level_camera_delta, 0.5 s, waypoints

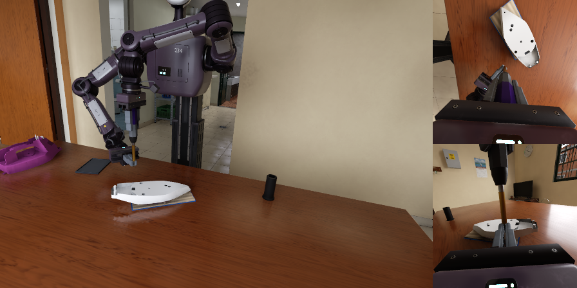R -291 396 861, 62 1 -78, -78 -1 -62, 3. L -284 249 853, 0 100 0, -28 0 -96, 29. Base. Camera 493, 3 32 95, 100 -8 0

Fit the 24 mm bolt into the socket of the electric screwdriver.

R500499500499500499513 L500498500500500500471 B500500500
